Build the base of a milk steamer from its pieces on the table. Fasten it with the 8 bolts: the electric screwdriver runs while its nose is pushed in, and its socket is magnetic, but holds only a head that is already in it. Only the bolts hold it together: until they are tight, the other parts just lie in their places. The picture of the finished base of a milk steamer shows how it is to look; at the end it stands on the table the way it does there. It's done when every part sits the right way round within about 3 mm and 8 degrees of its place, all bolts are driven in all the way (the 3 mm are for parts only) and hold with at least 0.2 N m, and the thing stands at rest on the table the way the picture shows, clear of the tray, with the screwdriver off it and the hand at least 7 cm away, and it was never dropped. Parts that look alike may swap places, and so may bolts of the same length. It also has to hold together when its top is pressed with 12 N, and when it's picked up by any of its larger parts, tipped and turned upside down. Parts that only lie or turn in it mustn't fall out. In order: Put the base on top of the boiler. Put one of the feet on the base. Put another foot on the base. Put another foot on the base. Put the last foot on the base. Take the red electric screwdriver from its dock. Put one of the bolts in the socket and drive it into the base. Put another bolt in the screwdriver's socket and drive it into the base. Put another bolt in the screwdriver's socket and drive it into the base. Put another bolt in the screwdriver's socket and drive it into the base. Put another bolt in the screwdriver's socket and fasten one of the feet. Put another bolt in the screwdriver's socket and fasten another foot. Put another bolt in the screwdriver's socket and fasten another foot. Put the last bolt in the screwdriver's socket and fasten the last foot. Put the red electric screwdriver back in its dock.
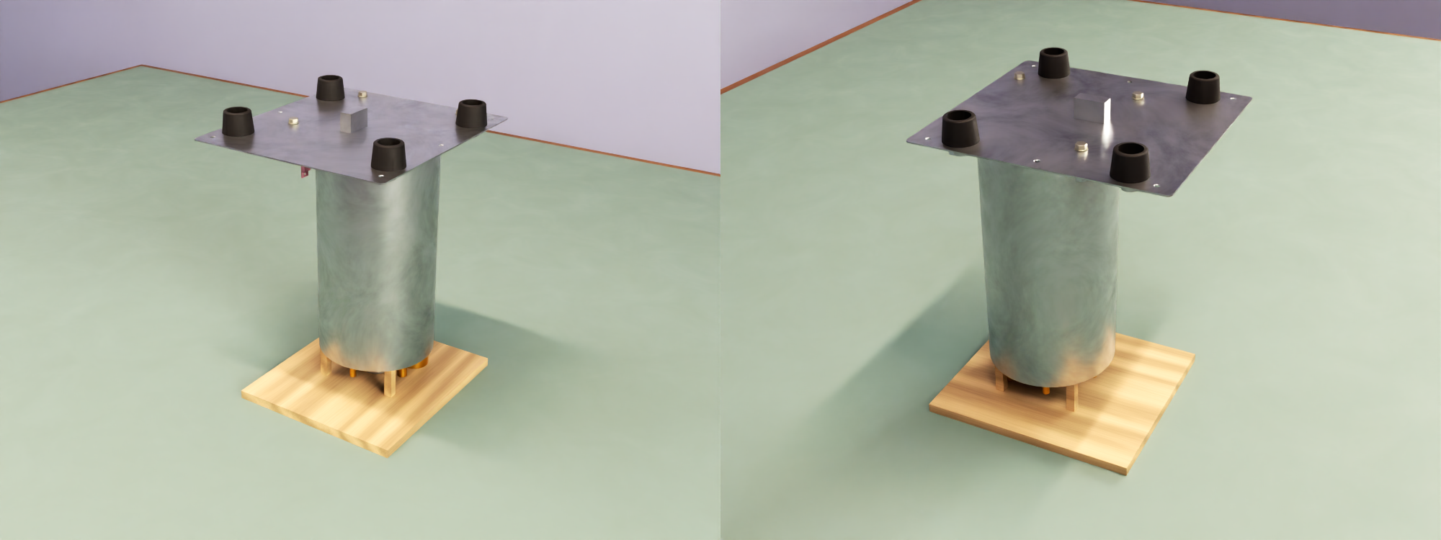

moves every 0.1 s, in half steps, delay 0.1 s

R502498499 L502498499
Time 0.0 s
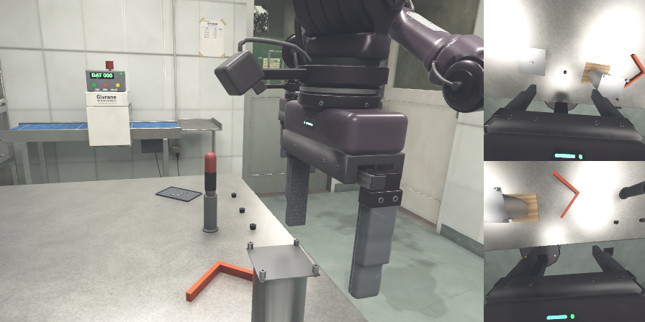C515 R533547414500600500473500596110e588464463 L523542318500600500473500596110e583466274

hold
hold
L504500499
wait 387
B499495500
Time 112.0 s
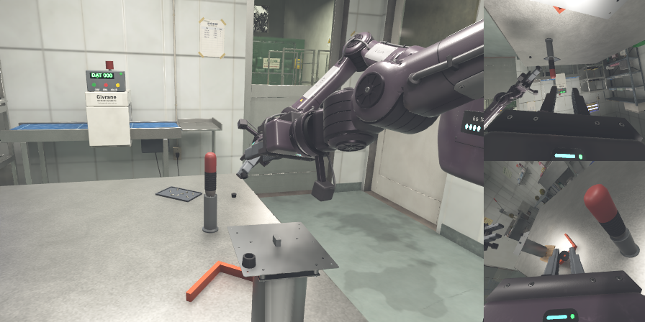C515 R505565459458539418452567557018e595484513 L511539403450541576414478454029e583476291

R503428422466500487500 L496488540501512504500
R505430423466500487500 L497494522
R505430421466500489500 L500498508
R503432422466502489500
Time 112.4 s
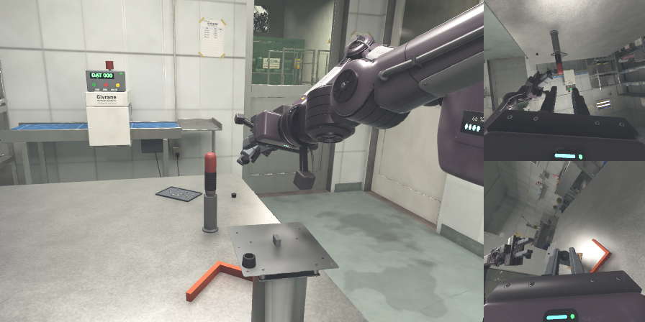C515 R506552444460524411459582540018e596486514 L511537411455540580411476462029e579477297

R502434424466502487500
R503440429468500488500
R504448433473500491500
R508466442481500493500
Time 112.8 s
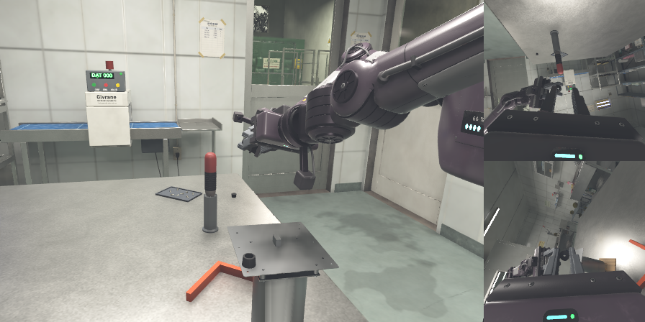C515 R506537426461503408468594516018e595491514 L511537411455540580411476462029e579477297

R511482455488500497500 L502498499
R509492471
R508498483
hold
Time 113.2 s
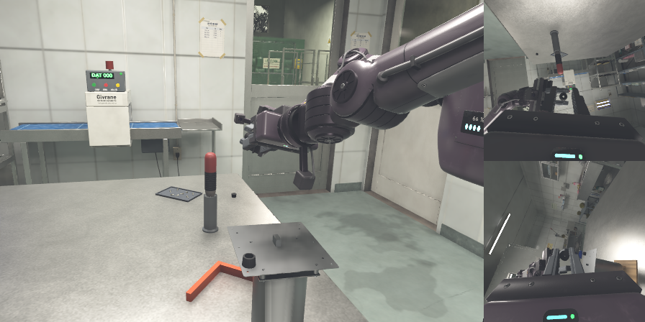C515 R507533418461496408470595509018e592494514 L510537411455540580411476462029e579477297

hold
hold
R502498499
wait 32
L501496504501502502500
L500494510
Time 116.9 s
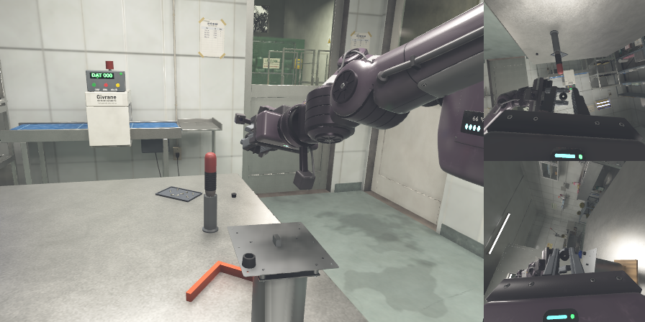C515 R507534417461497408470595509018e592494514 L510537411455540580411476462029e579477297

L498494516500502500500e491496520
L496492517
L499494514
L500496508
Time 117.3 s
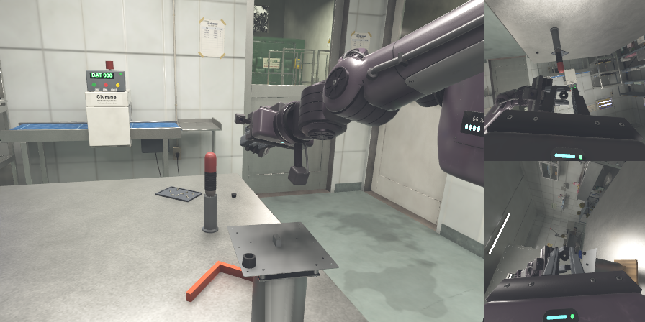C515 R507534418461497408470595509018e592494514 L509536415456539581410475463029e577476300

L501496502
hold
L502498499
L502498499500500500471
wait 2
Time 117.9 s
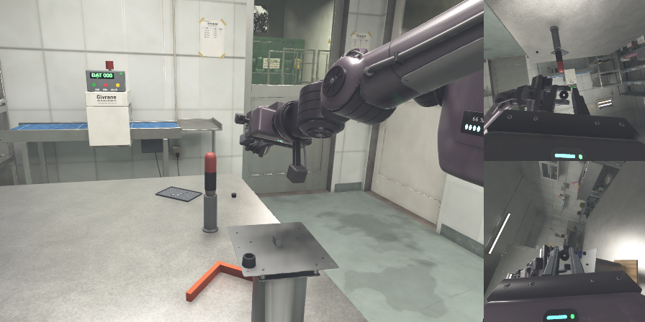C515 R507534417461497408470595509018e592494514 L509536416456539581410476463029e577476301

hold
hold
hold
hold
hold
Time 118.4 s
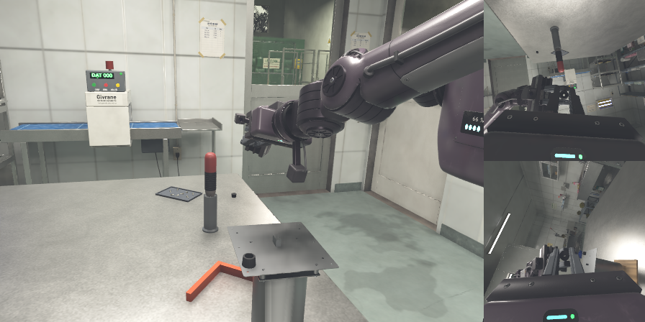C515 R507534417461497408470595509018e592494514 L509536416456540581410476463017e577476301

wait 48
R502498499500500500515
R502498499500500500512
hold
hold
R502498500
R500498508 L506500493
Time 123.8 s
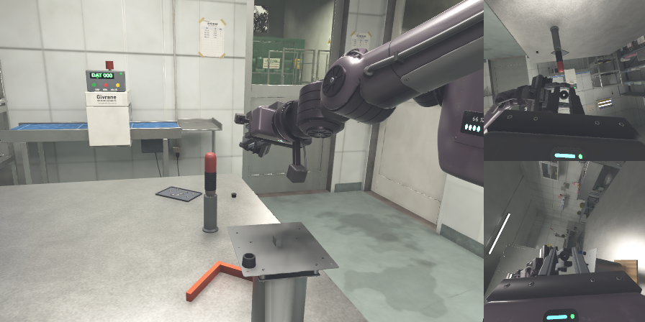C515 R507534417461497408470595509030e592494514 L509536416456540581410476463017e577476301

R497498520 L508504485500498498500
R494502540506502499500 L512506476500494492500
R491512560513504499500 L514508466498486481500
R492530574521506499500 L517510457497476468500
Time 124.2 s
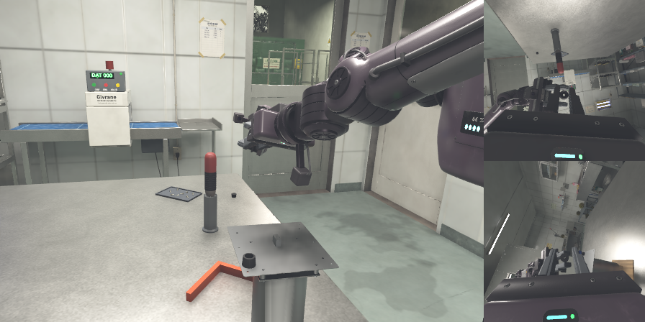C515 R506534423460498408471595511030e594492514 L510537413455541580411478461017e578476299

R492544584527508498500 L518514453496468458500
R494552591532510497500 L518518453495464453500
R496556592534510496500 L520516453494464451500e514474501
R494558591534510496500e502468492 L520518451494464451500
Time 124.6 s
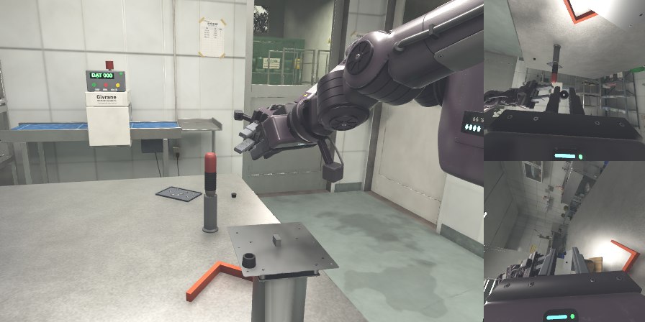C515 R504543441455516412474591531030e598485514 L513540404453556568419503442017e582472295

R494558591535512498500 L520516451495462452500
R494558593535512498500 L520516451495462452500
R495556594534510496500 L522516454495464452500
R494556598536510496500 L523514456494464449500
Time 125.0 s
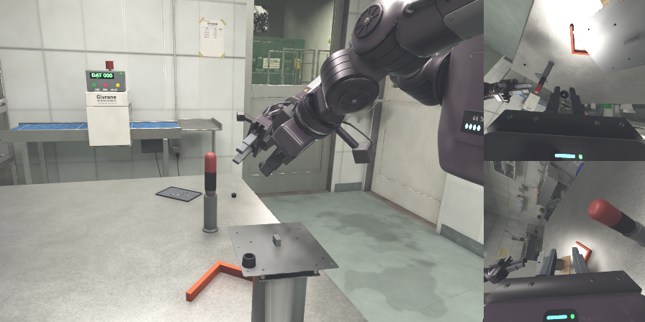C515 R502556462449539424479581555030e599478512 L517544393460575554444526422017e584468295

R494556599536512496500 L526514455494464449500
R496554600536512496500 L528514453495464452500e497494512
R499552597535510498500 L528514453495462452500
R497552596535510498500 L526512453494462451500
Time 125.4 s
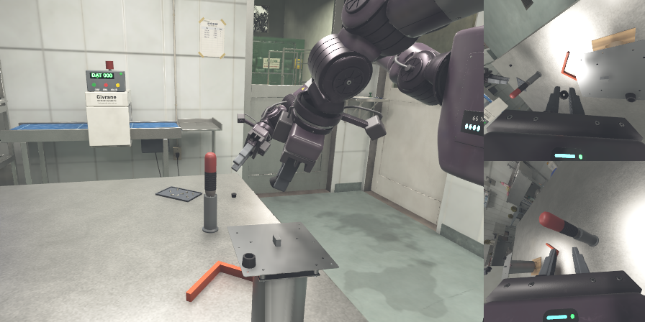C515 R500569484445559441486564576030e597476511 L522548384478588542480538410017e584467296

R497552596534512496500 L526512453495464452500
R496554598534512496500e473514500 L526512455495464452500
R497554596535510498500 L528512455496464450500
R496554598536512496500 L528512455496464450500
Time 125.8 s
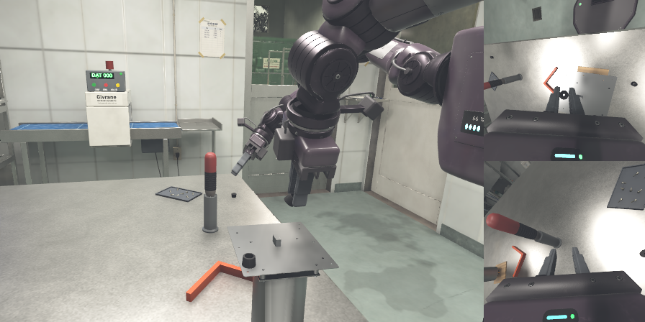C515 R499581505442572463494542591030e593477511 L528551373502593536521535409017e583469297

R496552598536512496500 L529510458495464452500
R498550598535512498500 L529510458495466452500
R499548595533510498500 L527510459495466453500
R499550580528508497500 L521516466496470460500
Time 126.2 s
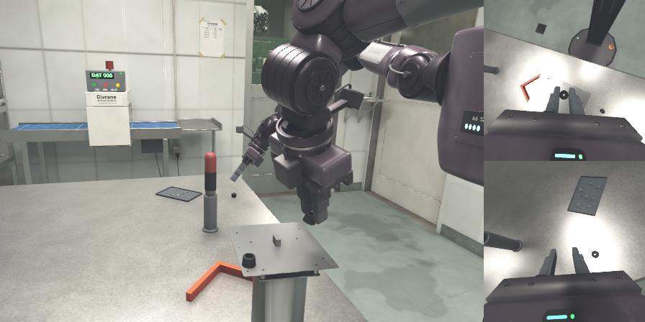C515 R497593527442580488502517599030e589484512 L533553364526589537555517419017e580473298

R498550559521508499500 L516524475497478470500
R500544533512506501500 L512532486498488483500
R501534511 L506532493
R502518500502500500500 L505522497500500500500
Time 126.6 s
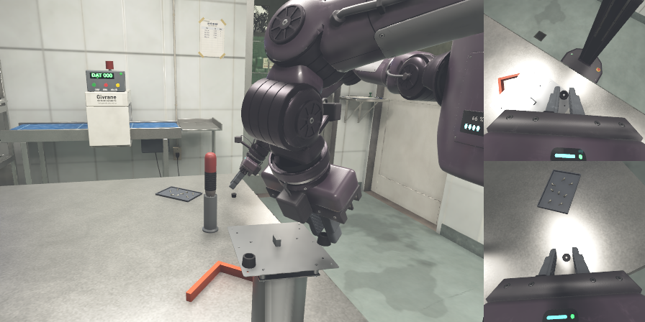C515 R497604541443582503507502600030e587495513 L536558359539582541571501429017e578478299

R505508497 L502510499
L502502499500500500500
hold
hold
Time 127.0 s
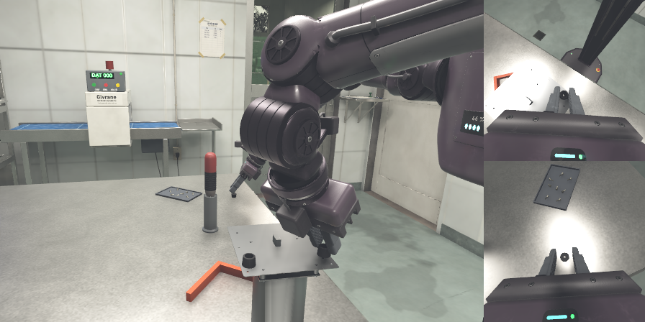C515 R497608541442582504508500600030e587498513 L536562359540582541571500430017e577479299

hold
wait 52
R502498499
R502504499 L502502499
R502508499
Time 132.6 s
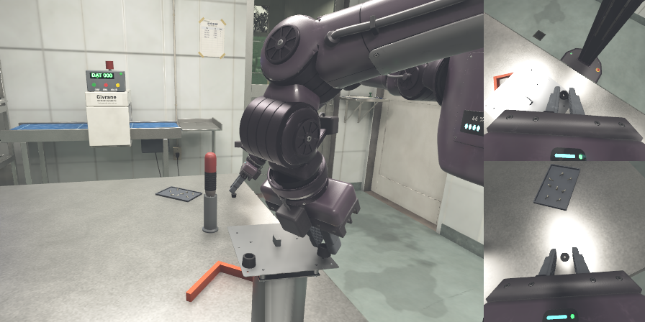C515 R497608541442582504508500600030e587498513 L536562359540582541571500430017e577479299

R502508499 L504502501
R503508497 L504502501
R503508497 L502504499500500502500
R502506499
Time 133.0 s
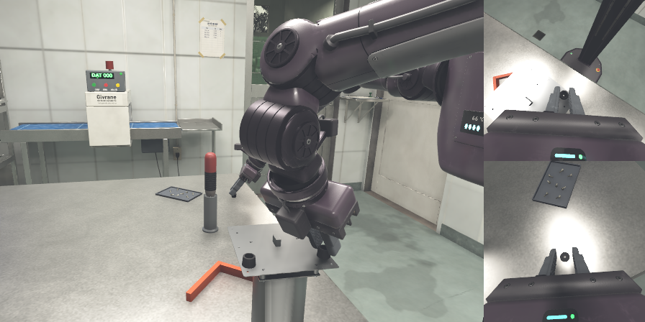C515 R496611541442582504508500600030e587500513 L536563359540582541571500430017e577480299

R502504499 L502502499
R502502499
hold
hold
